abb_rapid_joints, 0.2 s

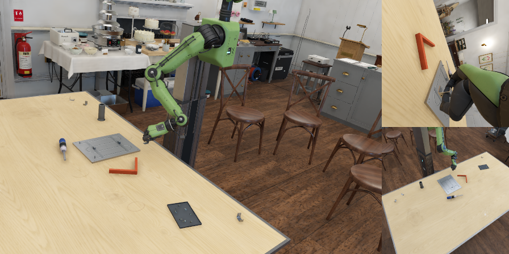R joints -39 38 97 -106 102, 14 -485 839, -63 -3 -78, -18 -97 18, 0, tips 17 38 106, 19 50 108, 6 45 63, -10 43 56. Torso joints 841. Base. Camera 1109 -1660 1657, -53 75 -40, 77 62 15
MoveAbsJ [-39.4,37.8,96.8,-105.5,102.0], vmax, fine, tool0;
g_MoveTo 0.0;
Set_thumb [17.5,37.9,106.0];
Set_index [19.4,50.1,107.7];
Set_middle [6.1,44.7,63.0];
Set_ring [-10.0,43.0,56.1];
Set_torso [841.1];
Set_base [0.0,0.0,0.0];

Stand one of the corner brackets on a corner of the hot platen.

MoveAbsJ [-39.2,37.7,96.5,-105.4,101.9], vmax, fine, tool0;
Set_thumb [18.5,47.6,101.0];
Set_index [21.3,41.2,101.6];
Set_middle [6.1,44.8,63.1];
Set_ring [-10.0,42.5,56.2];
Set_base [-36.6,-1.0,3.6];
